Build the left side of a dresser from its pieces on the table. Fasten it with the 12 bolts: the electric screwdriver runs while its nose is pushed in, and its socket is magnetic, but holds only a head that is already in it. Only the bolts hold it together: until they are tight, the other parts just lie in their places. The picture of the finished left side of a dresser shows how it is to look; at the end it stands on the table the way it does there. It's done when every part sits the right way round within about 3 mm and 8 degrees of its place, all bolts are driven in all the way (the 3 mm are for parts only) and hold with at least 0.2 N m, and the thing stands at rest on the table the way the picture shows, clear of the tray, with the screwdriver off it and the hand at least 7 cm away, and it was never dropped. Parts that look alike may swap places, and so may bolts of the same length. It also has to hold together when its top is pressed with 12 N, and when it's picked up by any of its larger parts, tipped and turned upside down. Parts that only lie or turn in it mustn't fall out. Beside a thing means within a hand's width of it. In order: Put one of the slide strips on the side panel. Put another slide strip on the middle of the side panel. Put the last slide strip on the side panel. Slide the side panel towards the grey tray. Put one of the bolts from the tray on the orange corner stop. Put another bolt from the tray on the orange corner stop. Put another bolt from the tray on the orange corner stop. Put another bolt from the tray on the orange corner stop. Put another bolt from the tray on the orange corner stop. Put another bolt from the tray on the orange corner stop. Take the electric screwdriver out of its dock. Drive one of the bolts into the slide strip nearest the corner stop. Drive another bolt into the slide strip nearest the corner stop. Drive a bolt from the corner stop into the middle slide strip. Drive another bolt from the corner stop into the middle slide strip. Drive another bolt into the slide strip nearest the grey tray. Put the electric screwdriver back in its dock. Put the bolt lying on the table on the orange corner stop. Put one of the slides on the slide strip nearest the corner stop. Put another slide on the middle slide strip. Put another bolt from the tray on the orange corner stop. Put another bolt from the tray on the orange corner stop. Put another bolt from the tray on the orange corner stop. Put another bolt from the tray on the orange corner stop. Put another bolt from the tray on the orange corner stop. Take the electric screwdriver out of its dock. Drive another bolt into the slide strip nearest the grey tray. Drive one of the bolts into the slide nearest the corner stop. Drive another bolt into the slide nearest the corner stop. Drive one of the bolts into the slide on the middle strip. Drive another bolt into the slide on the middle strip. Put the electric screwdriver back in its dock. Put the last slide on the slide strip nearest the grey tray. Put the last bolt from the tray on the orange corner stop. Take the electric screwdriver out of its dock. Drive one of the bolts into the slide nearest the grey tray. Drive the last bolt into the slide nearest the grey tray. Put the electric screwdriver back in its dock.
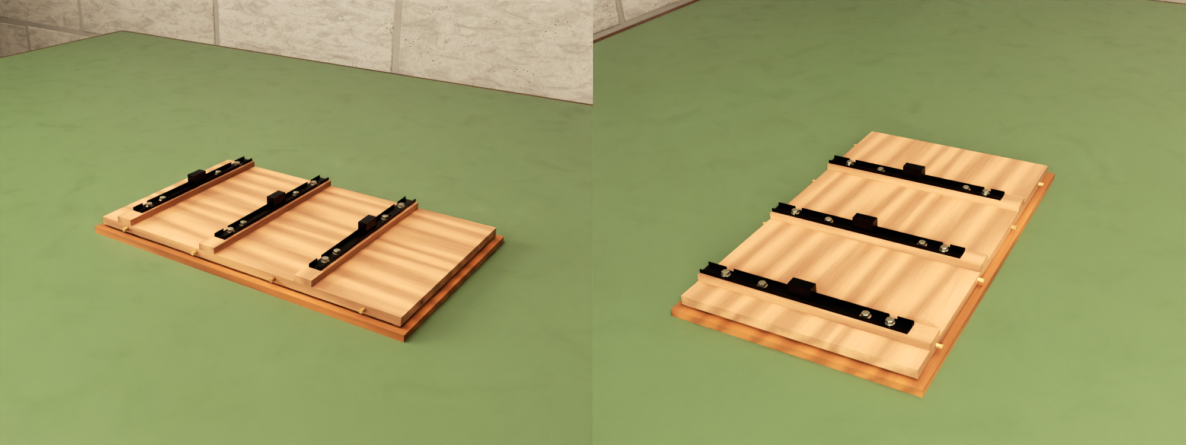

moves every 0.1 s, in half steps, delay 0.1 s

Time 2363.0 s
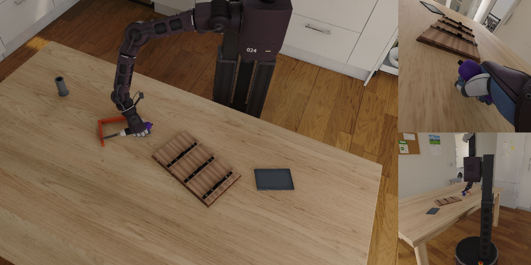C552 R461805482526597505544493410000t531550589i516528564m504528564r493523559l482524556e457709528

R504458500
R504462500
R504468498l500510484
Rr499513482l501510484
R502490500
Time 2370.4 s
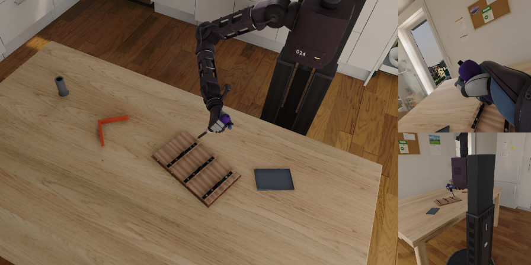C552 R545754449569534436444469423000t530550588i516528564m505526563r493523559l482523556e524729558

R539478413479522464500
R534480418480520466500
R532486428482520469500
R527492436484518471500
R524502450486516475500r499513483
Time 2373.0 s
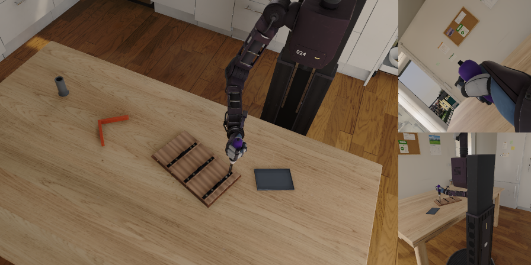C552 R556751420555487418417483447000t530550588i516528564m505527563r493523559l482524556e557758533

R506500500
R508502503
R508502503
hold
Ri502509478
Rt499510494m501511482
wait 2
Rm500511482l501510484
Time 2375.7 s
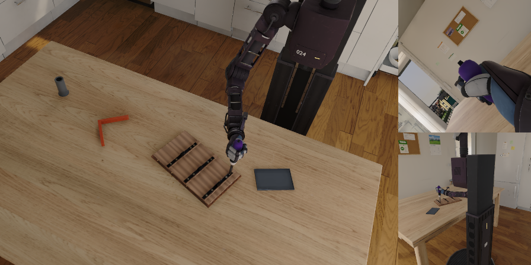C552 R557754421555487418417483447000t530550588i516528564m505527563r493523559l482524556e558758533

R502510500
R502512500t498511494
R502508498
hold
R502506498
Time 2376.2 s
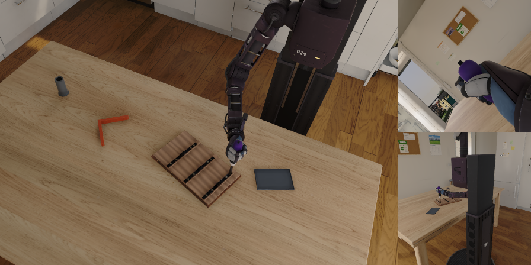C552 R557755421555487418417483447000t530550588i516528564m505527563r493523559l482524556e557758533

hold
hold
R502508498
R502508496
Ri501509478
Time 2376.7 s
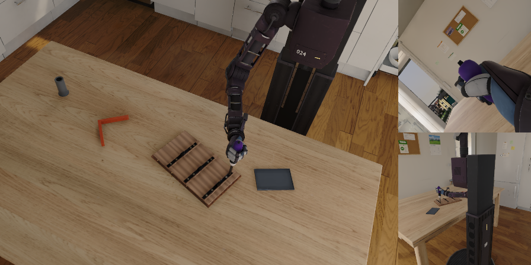C552 R557755421555488418417483447000t530550588i516528564m505527563r493523559l482524556e557758533

R504506498
R504506500
hold
R502508500m499511483
hold
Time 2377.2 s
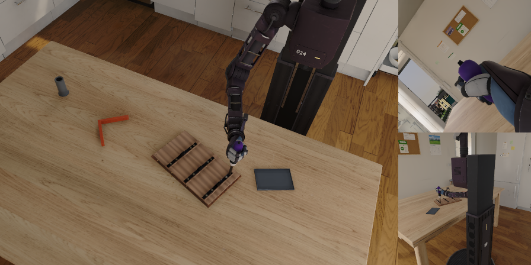C552 R557756421555488418417483447000t530550588i516528564m505527563r493523559l482524556e558758533

R500508500
Rr499513482
hold
R500506498m500511482
hold
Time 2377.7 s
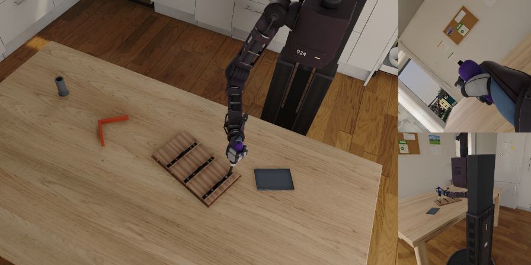C552 R557756421555488418417483447000t530550588i516528564m504527563r493523559l482524556e557758533

R502508498
hold
hold
Rm501511482
hold
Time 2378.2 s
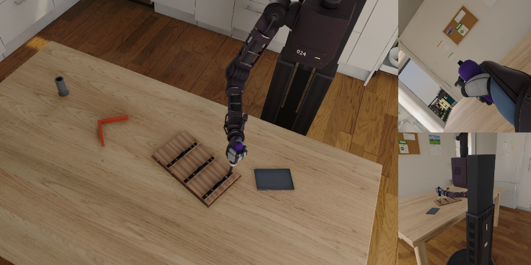C552 R557756421555488418417483447000t530550588i516528564m504527563r493523559l482524556e557758533

hold
R502508500
hold
Rm500511482l502511484
R502506498
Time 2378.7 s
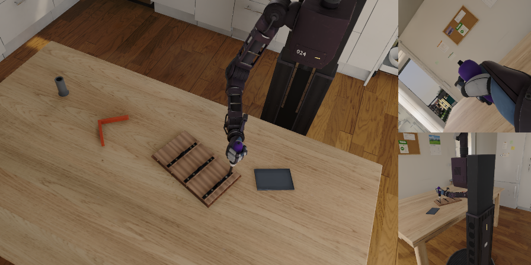C552 R557756421555488418417483447000t530550588i516528564m505527563r493523559l482524556e557758533

hold
hold
R502508500l501510484
hold
hold
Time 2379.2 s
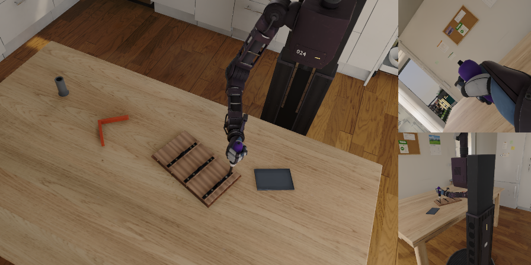C552 R557756421555488418417483447000t530550588i516528564m505527563r493523559l483524556e557758533

R502506498
hold
Rl500510484
R500508498m499511482l500512484
hold
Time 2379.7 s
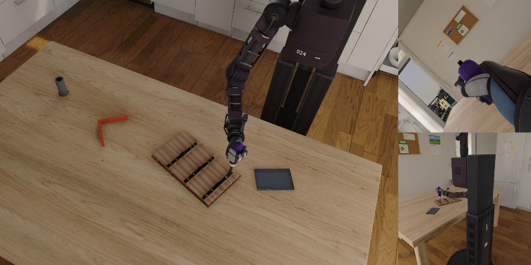C552 R557757421555488418417483447000t530550588i516528564m505527563r493523559l482524556e557758533

hold
R502506500l500511484
Rm500511482
R502508498
hold
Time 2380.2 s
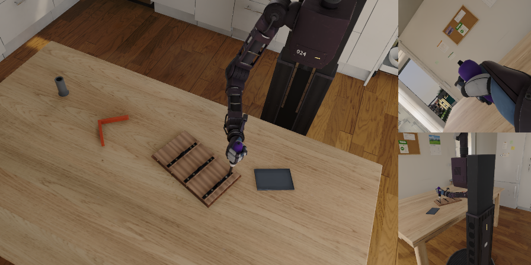C552 R557757421555488418417483447000t530550588i516528564m504527563r493523559l482524556e557758533

Rr498513483
hold
Rl499511484
Rl500511484
Rt499511494
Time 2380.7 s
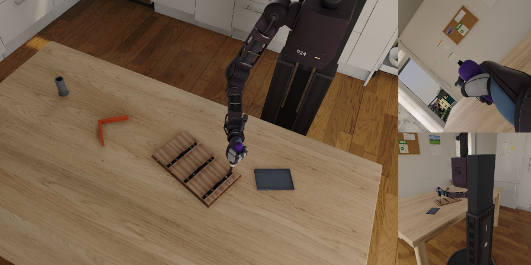C552 R557757421555488418417483447000t530550588i516528564m504527563r492523559l482524556e557758533

hold
hold
R502508500
Rt498511493m501511482
Rr499513483
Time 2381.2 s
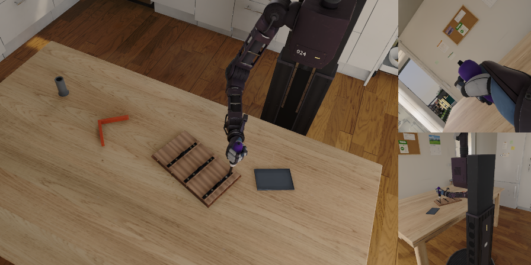C552 R557757421555488418417483447000t531550589i516528564m504527563r492523559l482524556e557758533

hold
hold
hold
Rm500511482
hold
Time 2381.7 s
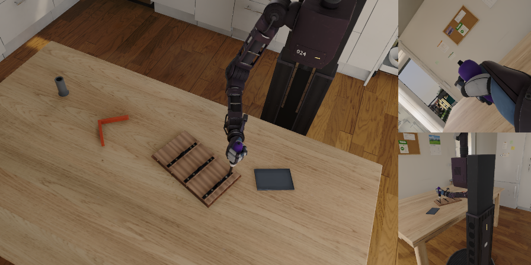C552 R557757421555488418417482447000t530550588i516528564m505527563r493523559l482524556e557758533

Re474488496
hold
hold
hold
hold
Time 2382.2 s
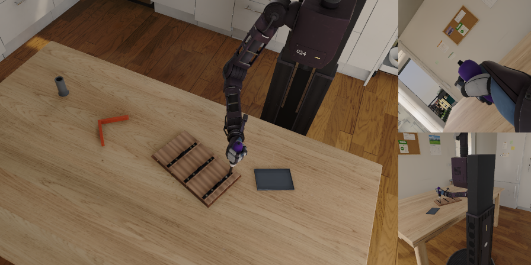C552 R557757421555488418417482447000t530550588i516528564m505527563r493523559l482524556e554757533

hold
hold
Rm499511482
hold
hold
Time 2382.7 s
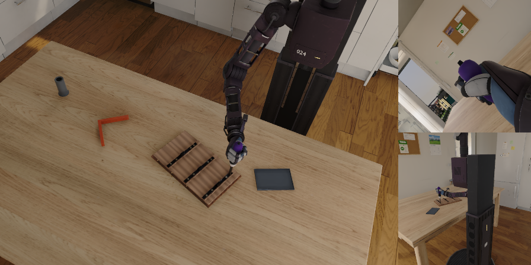C552 R557757421555488418417482447000t530550588i516528564m505527563r493523559l482524556e554757533

Rl501512484
hold
hold
Rl500511484
Rm500511481
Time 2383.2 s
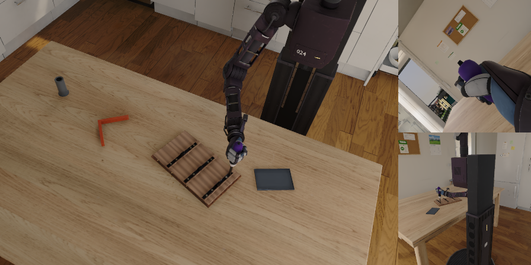C552 R557757421555488418417483447000t530550588i516528564m504527563r493523559l482524556e554757533

hold
R510506505494500504500
R531502518487500515500
R548504530478500528500
R555508536473498534500m501511482
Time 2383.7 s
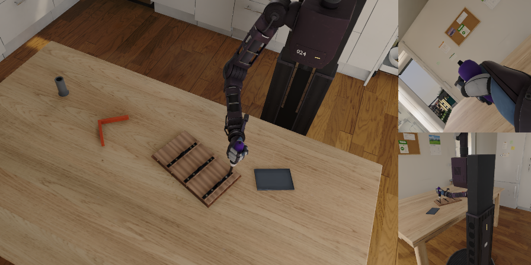C552 R559757422556488418418477448000t530550588i516528564m504527563r493523559l482524556e555757533

R555516536473498534500
R551522536473498534500
R544518529478498526500
R527508518485498515500l500511484
R510494505m500511482
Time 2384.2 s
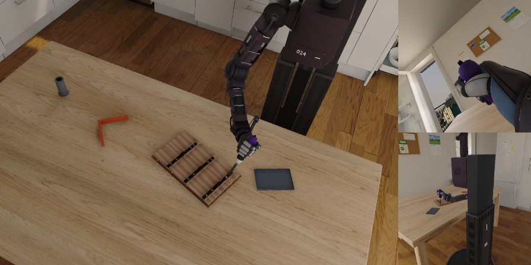C552 R571760430560489421429446455000t530550588i516528564m505527563r493523559l482524556e557758536

R502484498498500500500
R502482498
hold
Rt498511494
hold
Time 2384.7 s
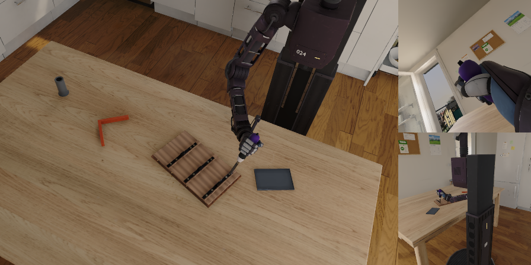C552 R572758431560487421430443456000t530550588i516528564m505527563r493523559l482524556e557758536

hold
hold
hold
hold
hold
hold
Rm499511482
hold
hold
Rm500511482
hold
hold
hold
hold
hold
hold
Rt498511493
hold
Rm501511482
hold
hold
hold
Rm500511482
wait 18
Rm499511483
hold
hold
Rr499513484
hold
Rm500511482
hold
hold
Rr499513483
Rm501511482
hold
hold
hold
hold
hold
hold
hold
hold
hold
Rm500511482
Rr498513483
hold
hold
hold
hold
hold
hold
hold
hold
hold
Rr499513482
Rm499511482
hold
hold
hold
hold
Rm500511482
hold
hold
hold
Rm501511482
hold
hold
hold
hold
Rl501511483
Rl500511483
hold
hold
Rl501512484
Rl500512484
hold
Rr499513483
Rt499510494m500511482l501512484
Rl500511484
hold
hold
hold
hold
hold
hold
Rm499511483
hold
hold
hold
hold
Rt498510494
Rm500511482
hold
Rl501512484
Rm501511482
hold
Rl500511484
hold
hold
hold
hold
hold
hold
hold
hold
Rm500511482
hold
hold
hold
hold
hold
hold
hold
hold
hold
Rm499511483
hold
hold
hold
hold
hold
Rm500511482
hold
hold
Rm501511482
hold
hold
hold
hold
Rt498510494
hold
hold
hold
hold
hold
Rm500511482
Rr498513482
hold
hold
hold
Rl500511484
hold
hold
hold
hold
Rr499513483
hold
Rm499511483
hold
hold
hold
hold
Rm500511482
hold
hold
Rm501511482
hold
hold
hold
hold
Rr499513483
hold
hold
hold
hold
hold
hold
hold
hold
Rm500511483
hold
hold
hold
Rl501512484
Rl500512484
hold
hold
hold
hold
Rm499511482
hold
hold
hold
hold
Rm500511482
hold
hold
hold
Rm501511482l500511484
hold
hold
hold
hold
hold
hold
hold
hold
hold
hold
hold
Rm500511482
hold
hold
hold
hold
hold
hold
hold
hold
hold
hold
hold
hold
Rm499511483
hold
hold
hold
Ri502509478
Rm500511482
hold
hold
hold
Rm501511482
Ri501510478
hold
hold
hold
hold
hold
Rl501512484
Rl500512484
Ri501510478
hold
Rm500511483
hold
hold
hold
hold
hold
hold
hold
Rm499511482
hold
hold
Rl500511484
Ri500510478
hold
Rm500511482
hold
hold
Ri501510478m501511482
hold
hold
hold
hold
hold
Ri502510478
hold
hold
hold
hold
hold
hold
hold
Ri501510478
Rm500511483
hold
Rt499510494
hold
hold
hold
hold
hold
hold
Rm499511482
hold
hold
hold
hold
Rm500511482
Rt498510495
hold
hold
Ri500510478m501511482
hold
hold
hold
hold
Ri501510478
Rt498511493
hold
hold
hold
hold
hold
Rm500511483
Rr498513483
Ri502510478
R502498500
R502488500
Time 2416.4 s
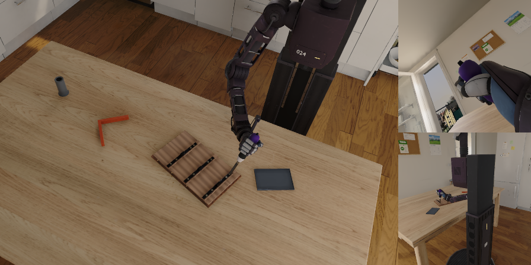C552 R572758431560487421430443456000t530550588i516528564m505527563r492523559l482524555e557758536

R500472500r499513483
R500454498l501512484
R502440498l500512484
R504434498
R504436500
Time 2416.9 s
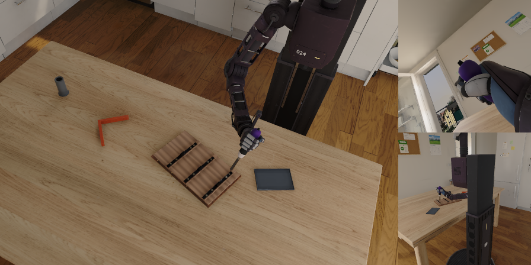C552 R572748431560487421430443456000t530550588i517528564m505527563r493523559l482524556e556758538

R502442500
R500450500i501510478
R500460500
R502468502
R502478502m499511482
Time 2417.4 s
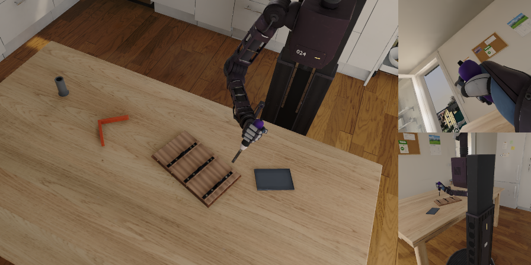C552 R572737431560487421430443456000t530550588i516528564m505527563r493523559l482524556e556758539

hold
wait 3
Rm500511482
hold
B500497500
B500492500
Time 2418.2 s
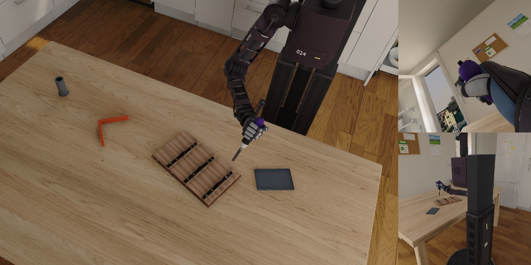C552 R572735431560487421430443456000t530550588i516528564m504527563r493523559l482524556e556758540

R502498500m501511483 B500484500
Rr499513483 B500477500
B500470501
B500463501
B500457501
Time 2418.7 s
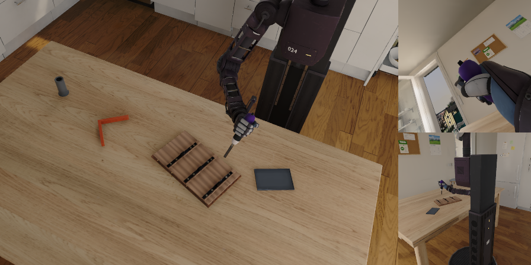C552 R564735435560487421430443456000t530550588i516528564m505527563r493523559l482524556e548758543

B500452500
B500447500
B501442501
B501439501
Rl499511485 B500436501
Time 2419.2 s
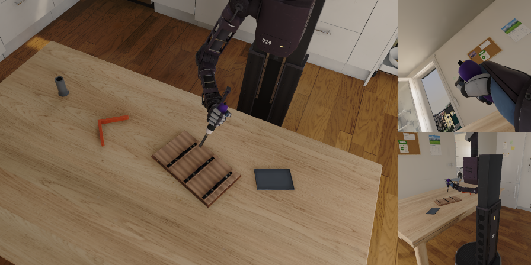C552 R538734447560487421430443456000t530550588i516528564m505527563r493523559l482524556e524758554

B500434501
Ri500510478m500511482l500511485 B500432501
B500432500
B500431501
B501433501
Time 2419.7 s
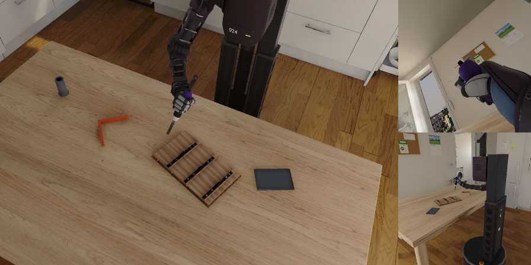C552 R506735461560487421430443456000t530550588i516528564m505527563r493523559l482524556e493758568

Ri501510478 B500434501
Rl500511484 B500437500
B500440501
Rt499510494 B500445501
B500449501
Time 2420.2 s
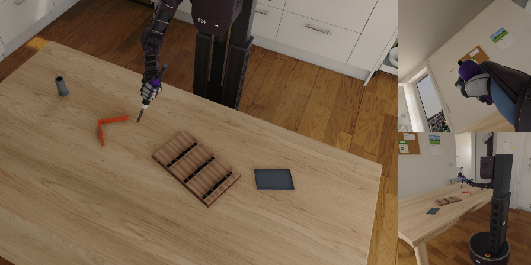C552 R476735475561487422431443456000t530550588i516528564m505527563r493523559l482524555e463758582

B500454500
B501461500
B500467500
Ri502510478 B500473501
B500480501
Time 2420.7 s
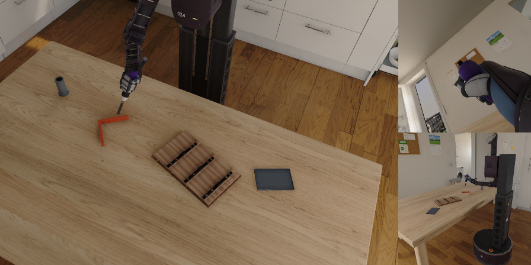C552 R457735483561487422431443456000t530550588i516528564m505527563r493523559l482524555e442758591

B500487500
Rm499511483l501511484
hold
hold
hold
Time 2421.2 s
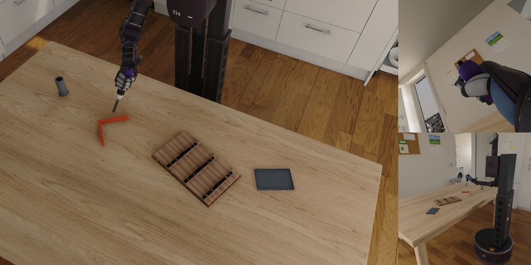C552 R454735485561487422431443456000t531550588i517528564m504527563r493523559l482524555e437758593

Ri501510478m500511483
hold
hold
hold
hold
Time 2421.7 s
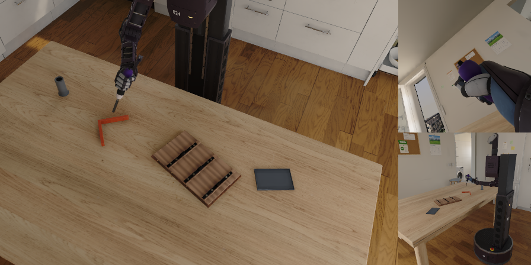C552 R453735485561487422431443456000t530550588i516528564m504527563r493523559l482524555e437758593

Rm501511483
Rt498510494
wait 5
R500498500
R487496507502502498500
R469494514502504496500m500511483
R448494524504506494500
R431492531505508492500
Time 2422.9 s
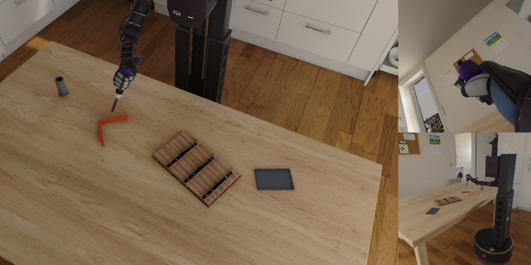C552 R451734486560487421429445456000t530550588i516528564m505527563r493523559l482524555e436758595

R421490536507510490500l501511483
R419488538507510488500i500510478
R419490538507510488500
R419492538505510488500
R417494540505512490500
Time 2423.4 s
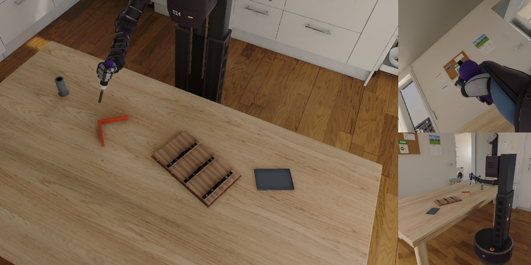C552 R432732495553486416422453459000t530550588i516528564m505527563r493523559l482524555e430754605

R415496540507512488500i501510478
R415496538507510488500
R415496536507510488500m499511483
R417496536505510490500
R417496538507512490500
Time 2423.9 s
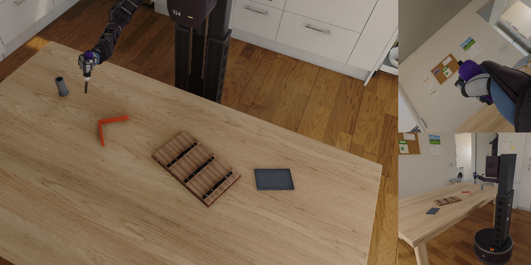C552 R411731504544485411414463464000t530550588i516528564m505527563r493523559l482524555e424747614

R415496538507512488500
R415498536507510488500
R417500536505510490500m500511483l501512484
R417498538507510490500l500512484
R421496538507510488500
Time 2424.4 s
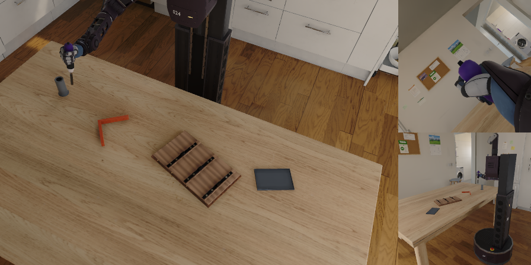C552 R389731513535485407409473470000t530550588i516528564m504526563r493523559l482524555e417739621

R423496538507510488500
R427498535505510490500i502510478l501512484
R433498531505510492500m501511483l500512484
R448508524504508494500
R463518517504504494500
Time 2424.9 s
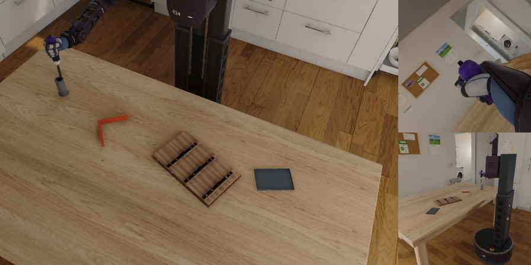C552 R370731522526487405405482476000t530550588i516528564m504526563r493523559l482524555e411729626

R479528508l501512484
R494528502
R502518498
R504506498502502500500i501510478l500512484
hold
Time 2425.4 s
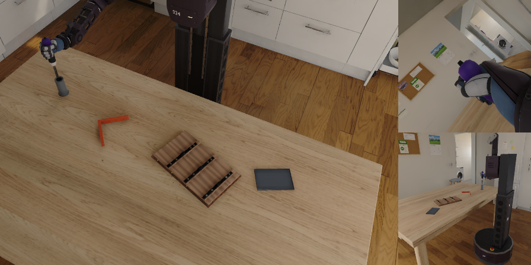C552 R365737525525487404404485477000t530550588i517528564m505526562r493523559l482524555e409727625

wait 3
Rt497510495m500512483
hold
hold
Rt498511494
R502498500
R502504500
R500518504m499512483
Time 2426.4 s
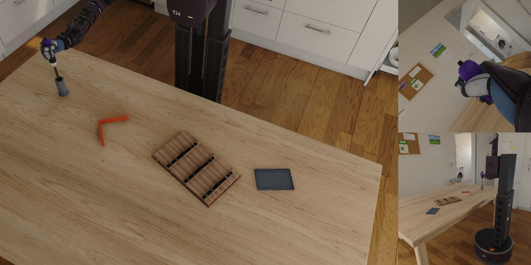C552 R365737525524487404403486478000t530550589i516528564m505526563r493523559l482524555e409728625

R500534504
R498548502i501510478l500511485
R500556500
R502554500
R504548500
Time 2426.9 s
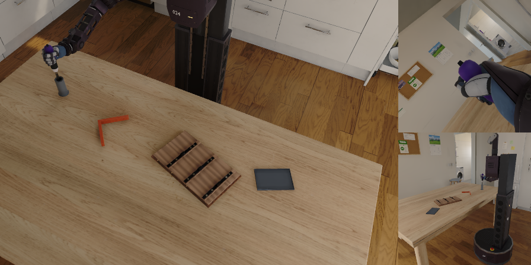C552 R364747525524487404404486478000t530550589i516528564m504526563r493523559l482524555e410730622

R504540500t499511493m500512483
R504532500
R502524498
R502516498m501512483
hold
